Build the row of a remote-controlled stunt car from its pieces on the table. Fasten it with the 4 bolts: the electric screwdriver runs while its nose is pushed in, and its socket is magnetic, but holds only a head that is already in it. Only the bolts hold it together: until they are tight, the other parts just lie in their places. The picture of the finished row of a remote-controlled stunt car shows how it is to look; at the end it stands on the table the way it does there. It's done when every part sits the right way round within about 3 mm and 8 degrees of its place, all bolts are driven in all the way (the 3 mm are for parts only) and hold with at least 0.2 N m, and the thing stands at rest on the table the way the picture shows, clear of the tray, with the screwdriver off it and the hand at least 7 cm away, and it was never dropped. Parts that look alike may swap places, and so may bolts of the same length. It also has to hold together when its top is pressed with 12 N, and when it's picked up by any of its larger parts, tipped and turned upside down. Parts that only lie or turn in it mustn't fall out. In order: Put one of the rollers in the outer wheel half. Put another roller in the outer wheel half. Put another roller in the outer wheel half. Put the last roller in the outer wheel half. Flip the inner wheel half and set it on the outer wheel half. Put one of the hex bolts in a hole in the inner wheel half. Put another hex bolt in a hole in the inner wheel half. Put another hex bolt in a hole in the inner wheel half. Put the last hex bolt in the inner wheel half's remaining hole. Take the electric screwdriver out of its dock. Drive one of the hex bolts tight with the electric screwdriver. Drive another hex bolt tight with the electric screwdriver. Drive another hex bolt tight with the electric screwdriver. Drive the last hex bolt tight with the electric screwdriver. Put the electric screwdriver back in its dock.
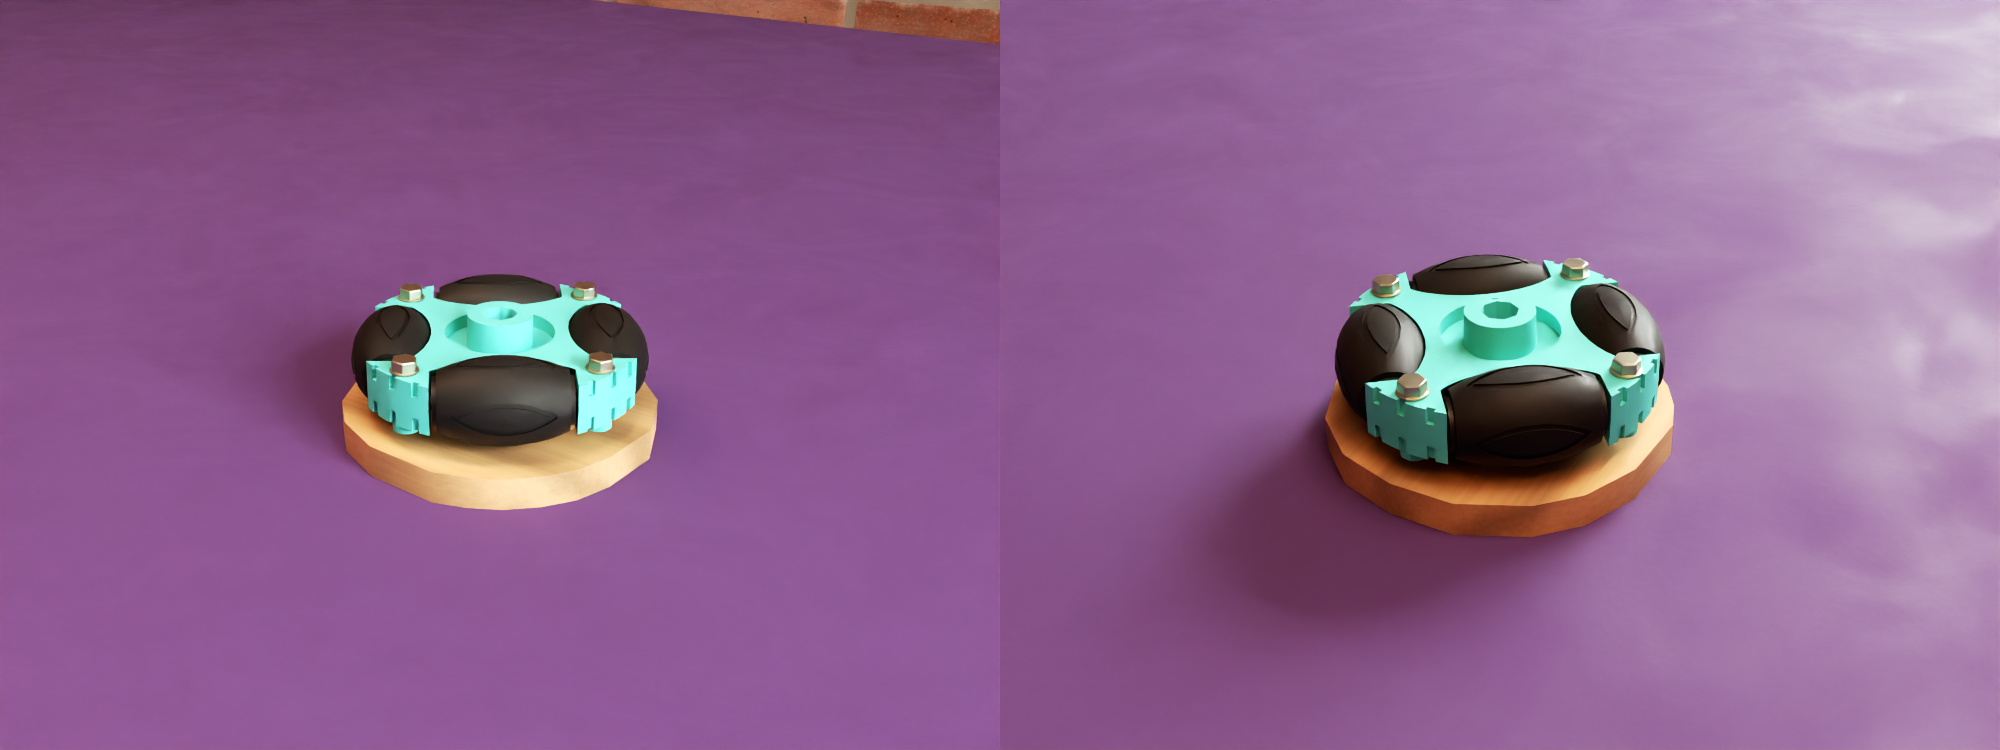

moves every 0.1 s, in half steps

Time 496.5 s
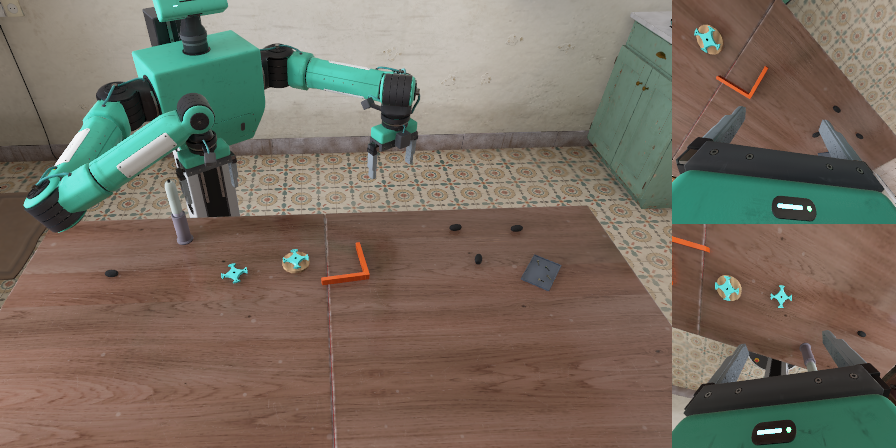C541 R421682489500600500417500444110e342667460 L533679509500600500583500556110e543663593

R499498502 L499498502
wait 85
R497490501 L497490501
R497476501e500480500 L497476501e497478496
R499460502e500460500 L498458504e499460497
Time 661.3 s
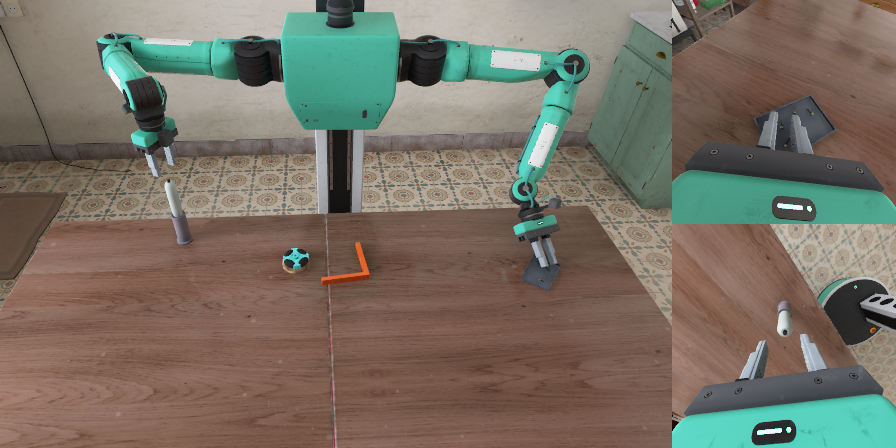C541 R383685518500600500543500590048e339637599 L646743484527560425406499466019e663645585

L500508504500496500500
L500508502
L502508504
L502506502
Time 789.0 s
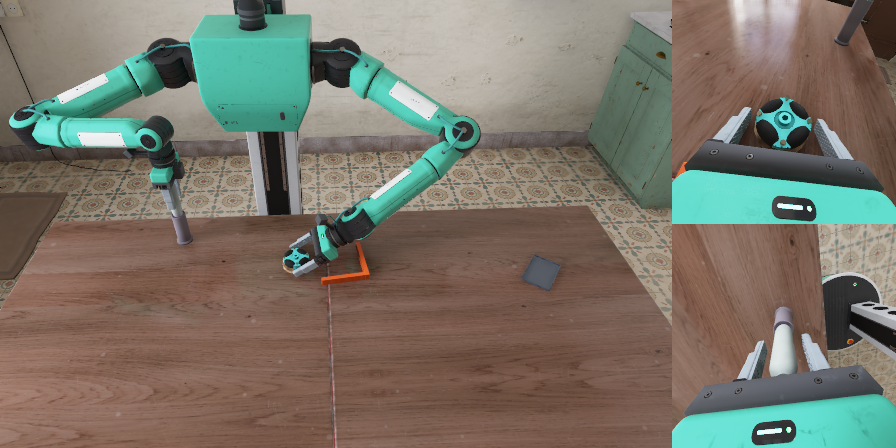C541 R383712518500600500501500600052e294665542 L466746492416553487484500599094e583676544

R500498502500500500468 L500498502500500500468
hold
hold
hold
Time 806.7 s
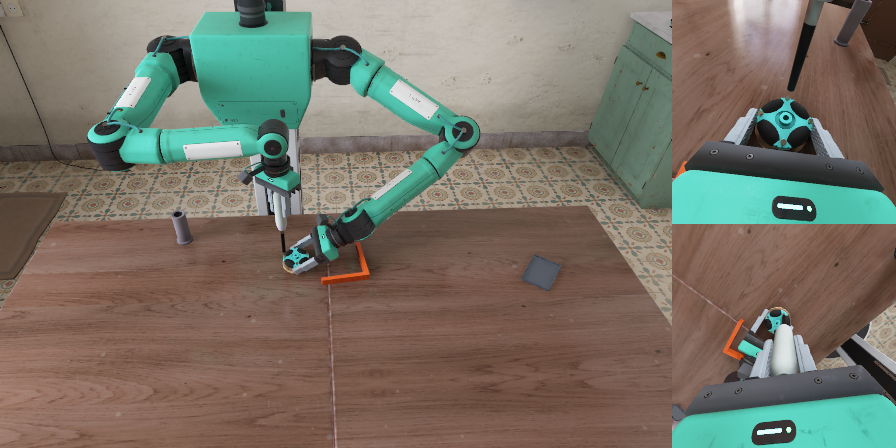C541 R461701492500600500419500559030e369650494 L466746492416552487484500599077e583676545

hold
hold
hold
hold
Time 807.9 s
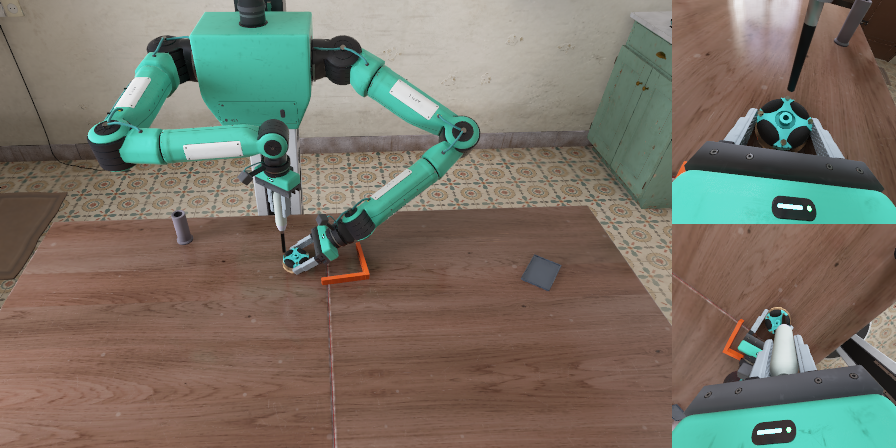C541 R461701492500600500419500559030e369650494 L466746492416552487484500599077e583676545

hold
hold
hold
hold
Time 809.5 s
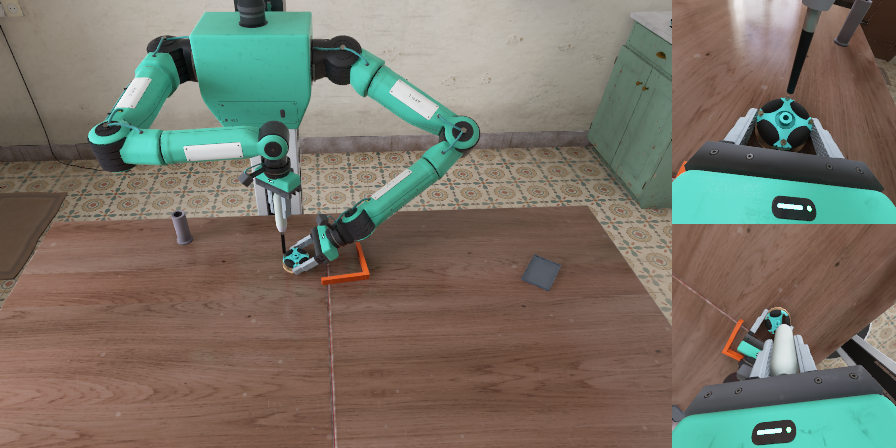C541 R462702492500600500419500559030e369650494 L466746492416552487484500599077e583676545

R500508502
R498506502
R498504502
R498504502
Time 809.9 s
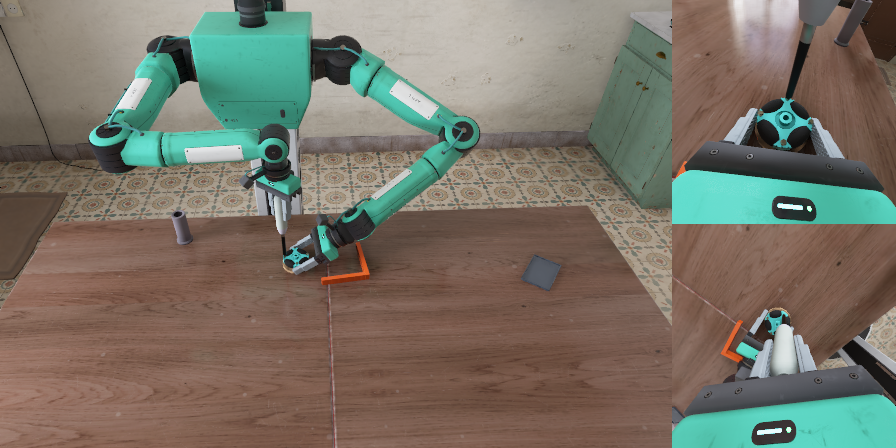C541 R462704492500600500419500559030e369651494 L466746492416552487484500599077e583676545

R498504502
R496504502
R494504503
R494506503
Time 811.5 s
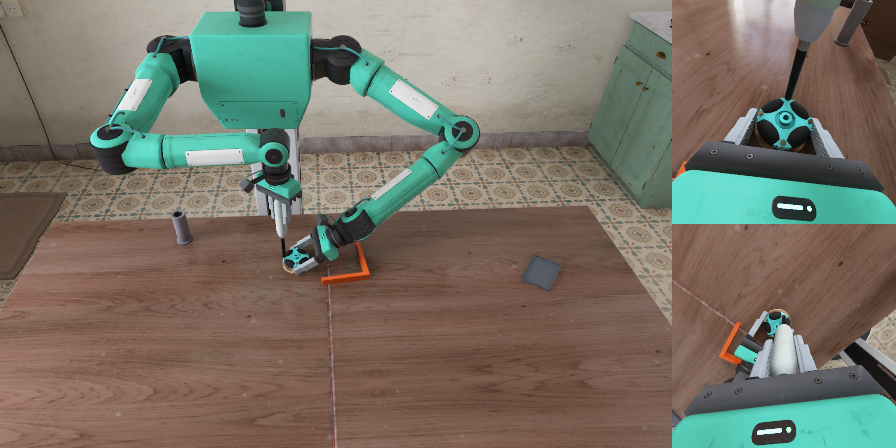C541 R461706492499600499419500559030e369653494 L466746492416552486484500599077e583676545

R498512502
hold
hold
hold
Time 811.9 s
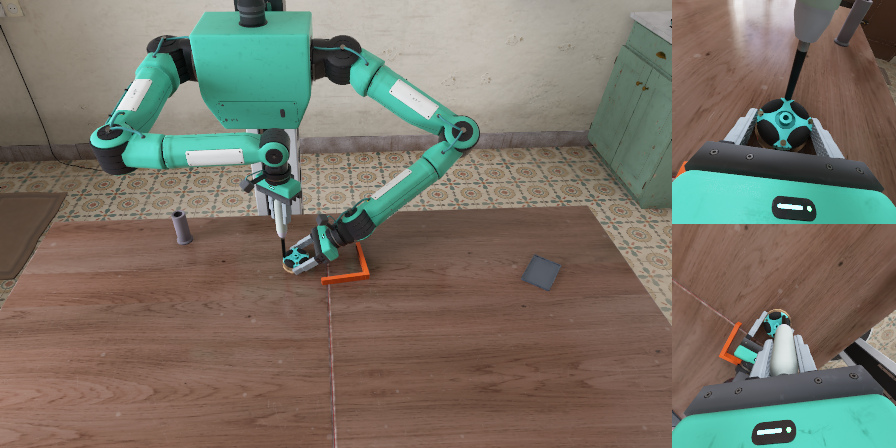C541 R461707492499600499419500559030e369653494 L466746492416552486484500599077e583676545

hold
hold
hold
R500512500
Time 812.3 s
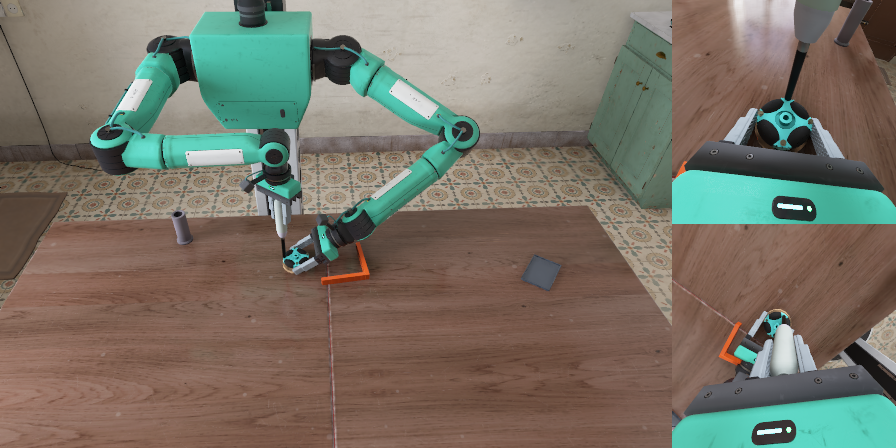C541 R461707492499600499419500559030e369653494 L466746492416552486484500599077e583676545

hold
hold
hold
hold
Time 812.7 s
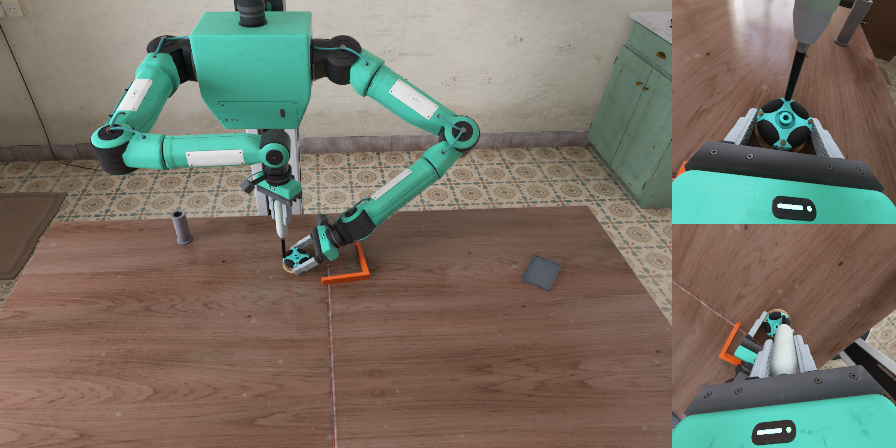C541 R461707492499600500419499559030e369653494 L466746492416552486484500599077e583676545

R498512502
hold
hold
hold
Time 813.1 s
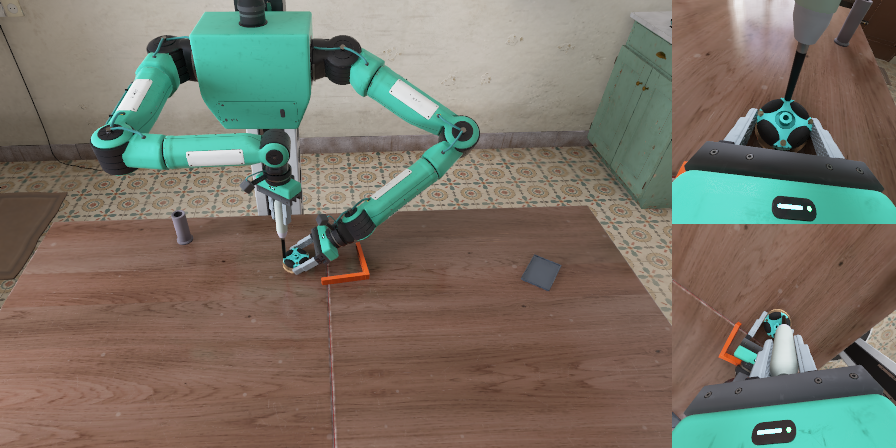C541 R461707492499600499419500559030e369653494 L466746492416552486484500599077e583676545

R496510502
hold
hold
R498510502
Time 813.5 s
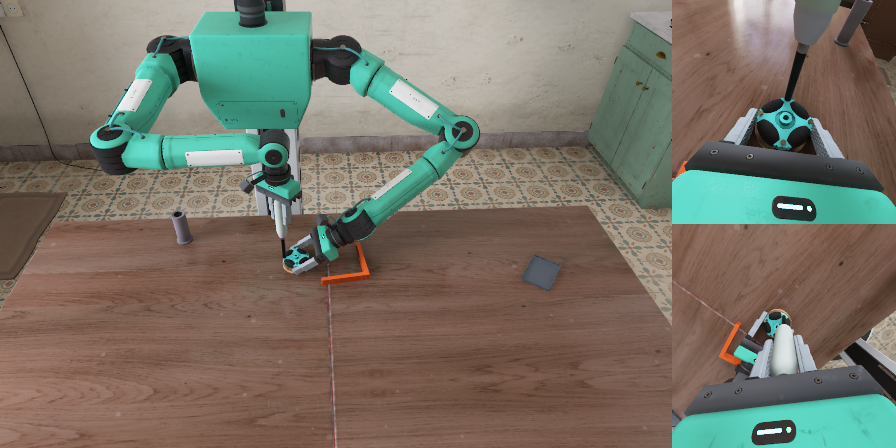C541 R461707492499600499419500559030e369653494 L466746492416552486484500599077e583676545

hold
R498510502
hold
R498510502
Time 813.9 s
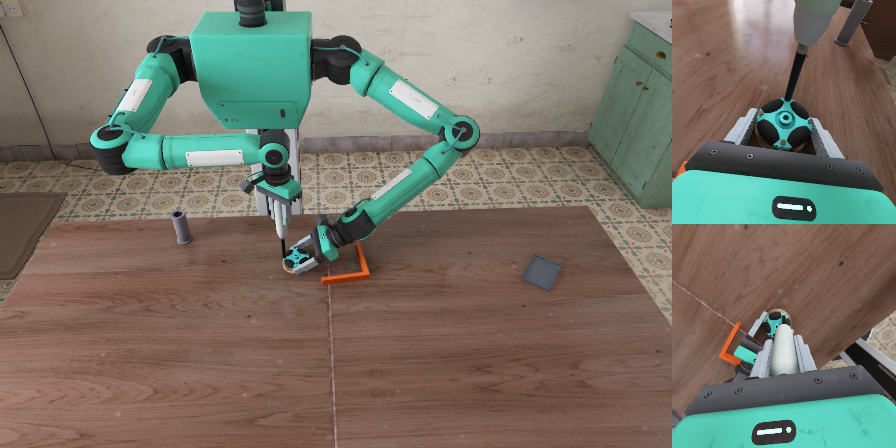C541 R461707492499600499419500559030e369653494 L466746492416552486484500599077e583676545

hold
hold
R498510500
hold
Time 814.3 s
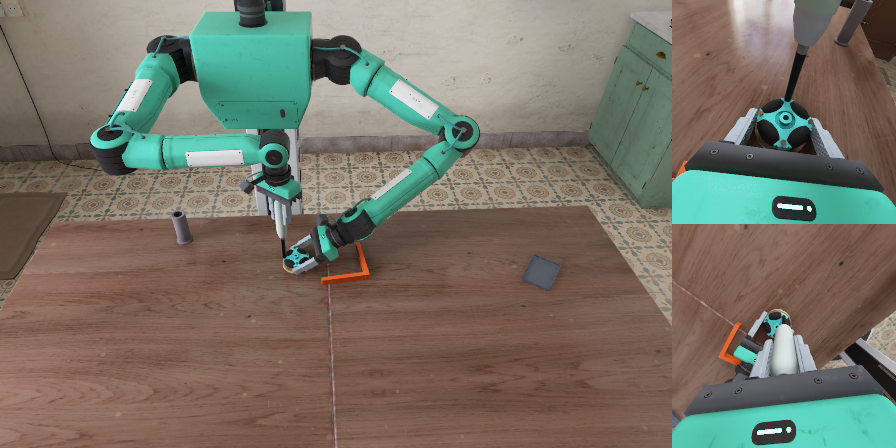C541 R461707492499600499419500559030e369653494 L466746492416552486484500599077e583676545

R498510502
hold
hold
hold
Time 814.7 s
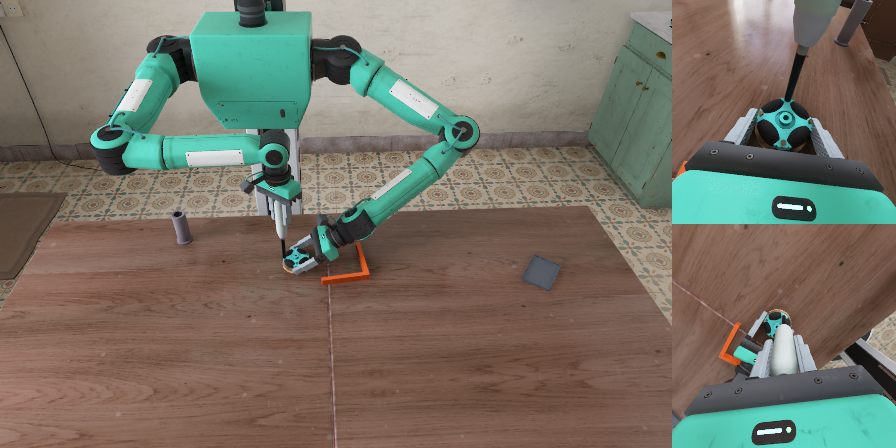C541 R461707492499600499419500559030e369653494 L466746492416552486484500599077e583676545

hold
hold
hold
hold
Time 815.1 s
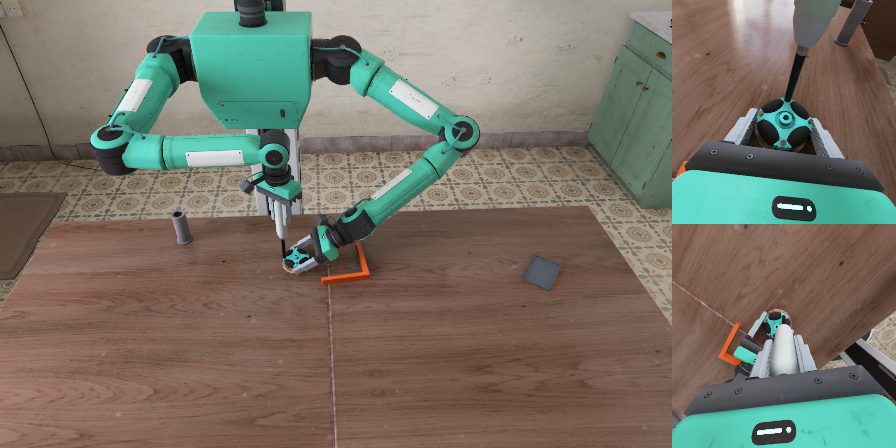C541 R461707492499600499419500559030e369653494 L466746492416552486484500599077e583676545

hold
hold
hold
hold
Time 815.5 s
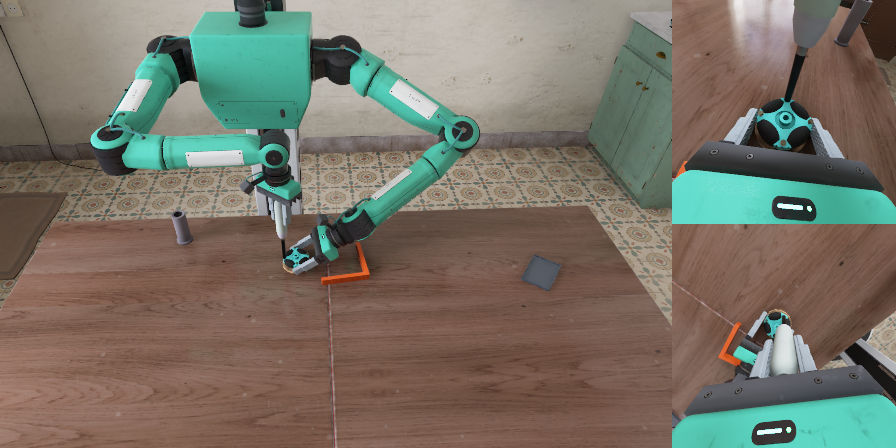C541 R461708492499600499419500559030e369653494 L467746492416552486484500599077e583676545

hold
hold
hold
hold
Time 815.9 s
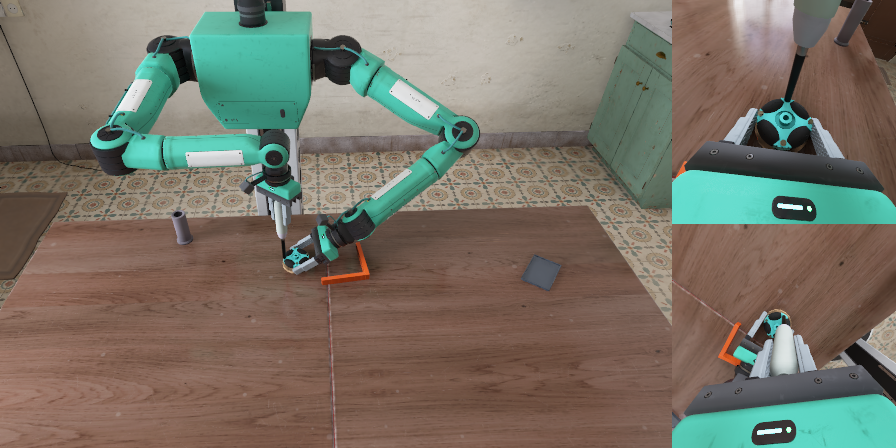C541 R461708492499600499419500559030e369653494 L467746492416552487484500599077e583676545

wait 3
R498504502
R498496502
R498490502
R498486502
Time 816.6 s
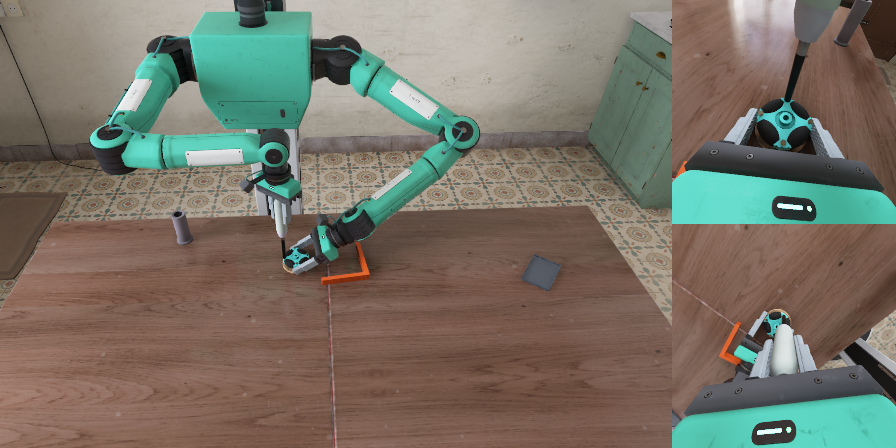C541 R461706492499600499419500559030e369653494 L467746492416552487484500599077e583676545

R500478504
R505468506
R519470506
R541470506
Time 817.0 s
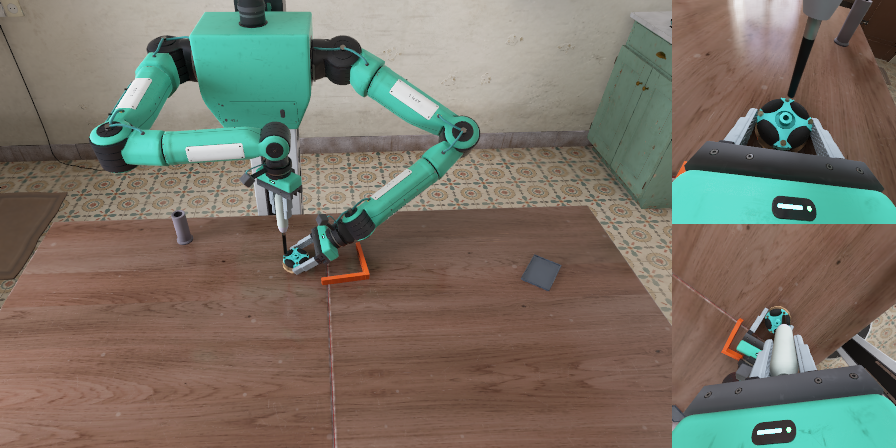C541 R463702492500600500419500559030e370650494 L467746492416552487484500599077e583676545

R557474508
R561484509
R551498508
R533510506
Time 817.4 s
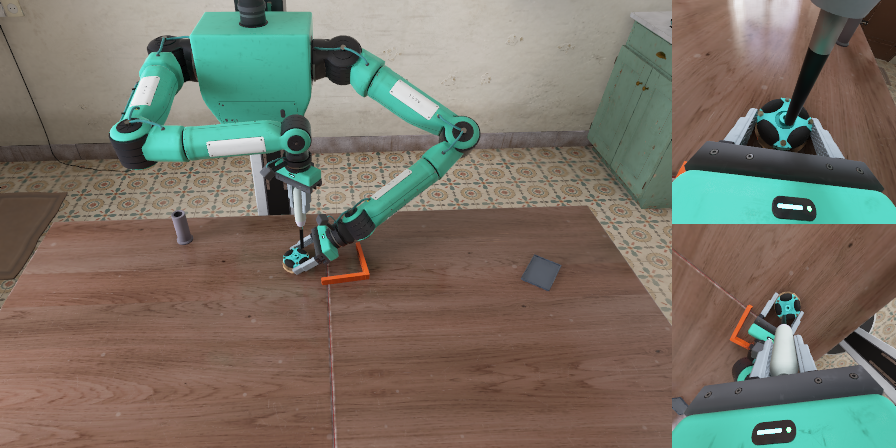C541 R475699494499600500419500559030e383648493 L467746492416552487484500599077e583676545

R515512504
hold
hold
hold
hold
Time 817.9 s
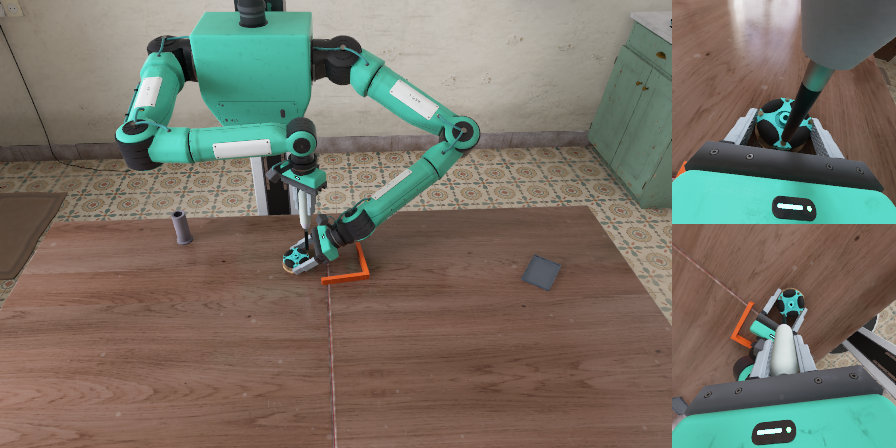C541 R477701494500600500419500559030e384649493 L466746492416552487484500599077e583676545

hold
hold
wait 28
R498498502
R500502502
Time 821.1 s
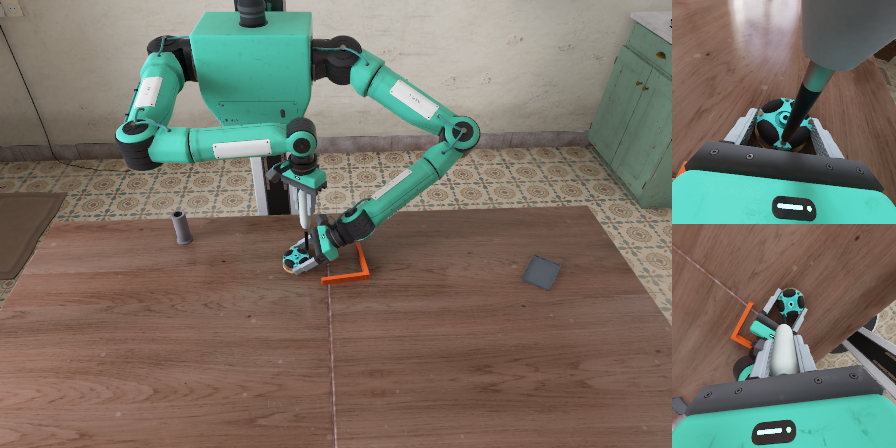C541 R477701494500600500419500559030e384649493 L466746492416552486484500599077e583676545

R500508502
R500508500
R498508500
R498506502
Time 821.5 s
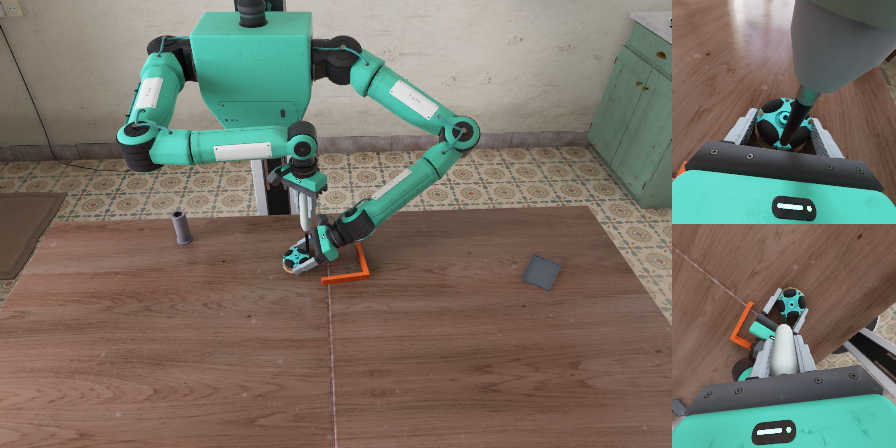C541 R478703494500600500419500559030e385650494 L466746492416552486484500599077e583676545

R496504502
R496502502
R498504500
R498504500
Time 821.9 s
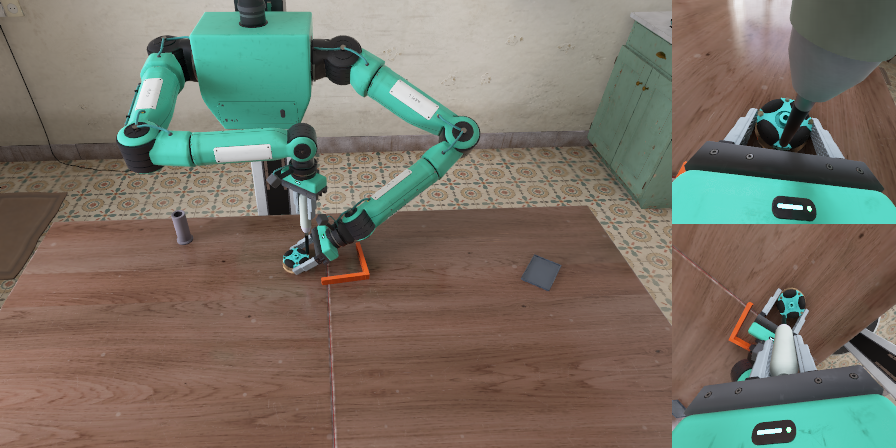C541 R477705494500600500419500559030e385651494 L466746492416552486484500599077e583676545

R498504500
R498506500
R498510500
R498512500
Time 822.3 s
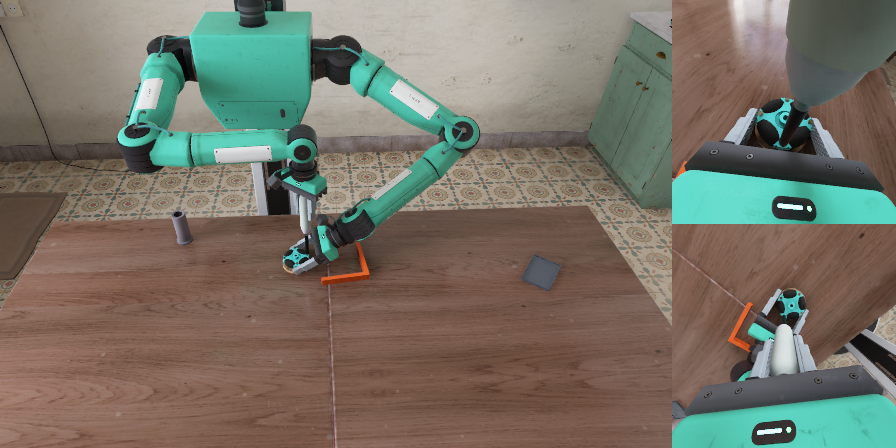C541 R477705494499600500419500559030e385652494 L466746492416552486484500599077e583676545

R498512502
R496512502
R498514504
hold
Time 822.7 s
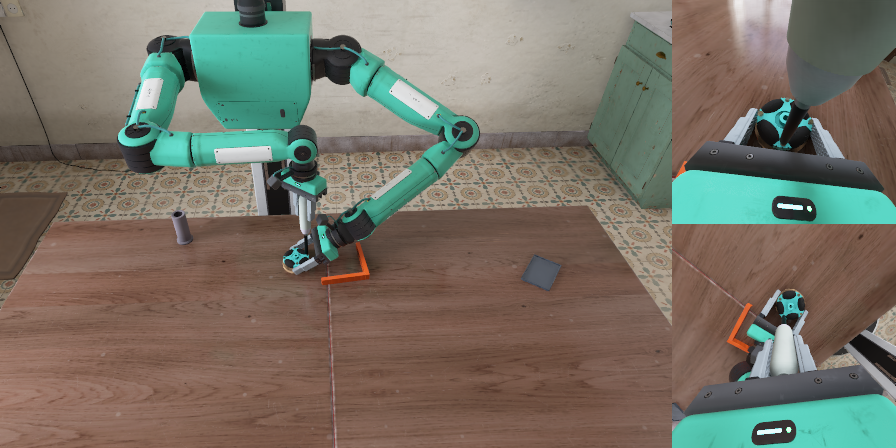C541 R477706494499600500419499559030e385652494 L466746492416552486484500599077e583676545

hold
hold
R496510500
hold
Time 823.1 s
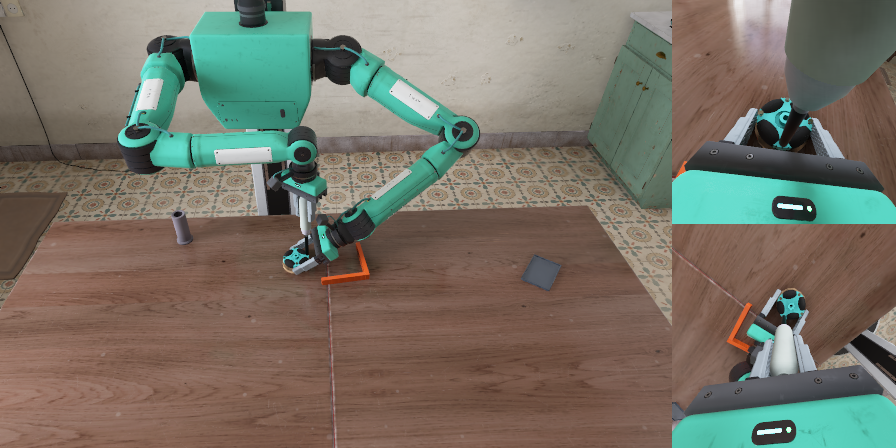C541 R477706494499600500419500559030e385652494 L466746492416552486484500599077e583676545

hold
R498510500
hold
hold
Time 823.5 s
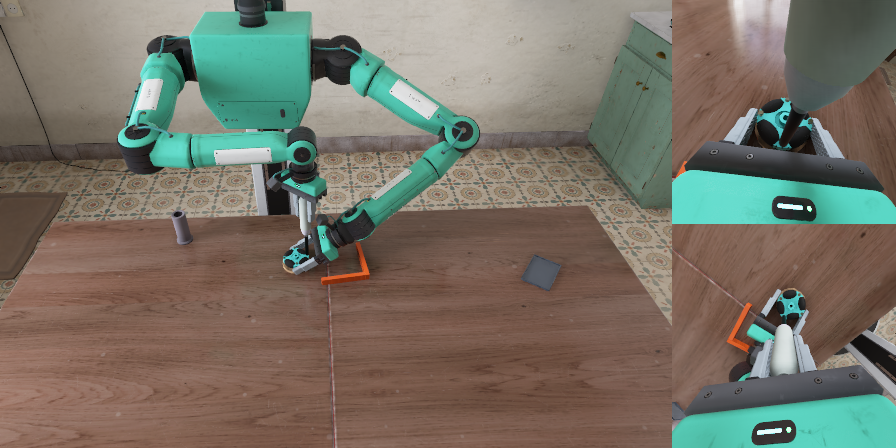C541 R477707494499600500419500559030e384652494 L466746492416552486484500599077e583676545

R498510502
hold
R498512502
hold
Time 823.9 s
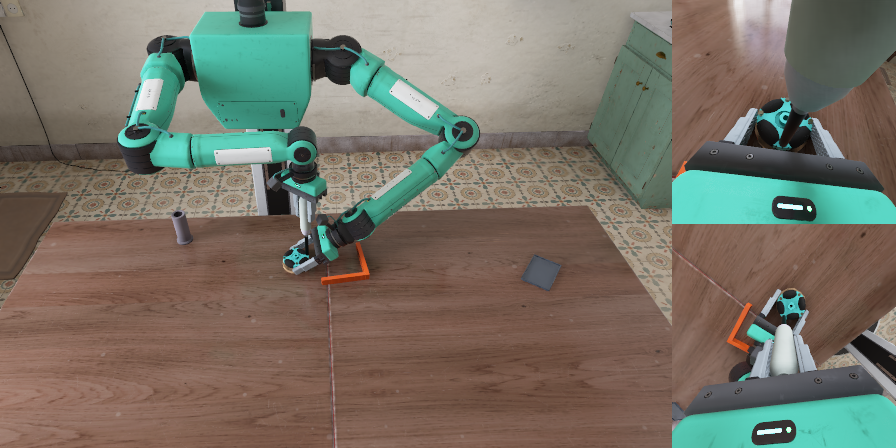C541 R477707494499600500419500559030e385652494 L466746492416552486484500599077e583676545

hold
hold
R496512502
hold
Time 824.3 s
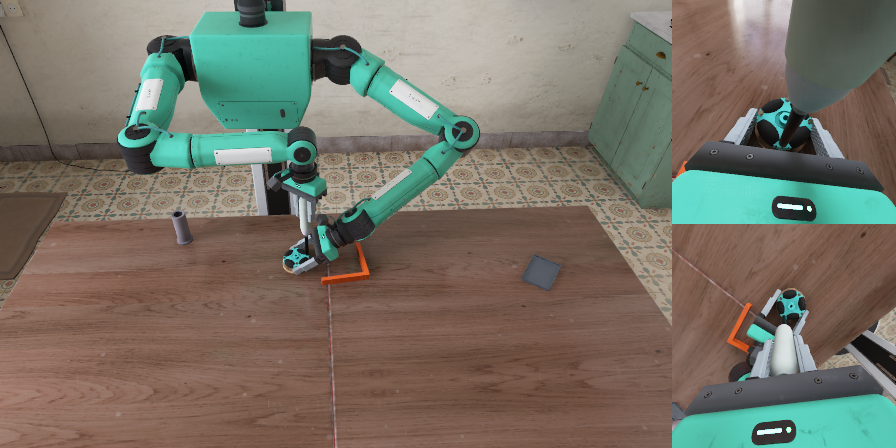C541 R477707494500600499419500559030e384652494 L466746492416552486484500599077e583676545

hold
R498512502
hold
hold
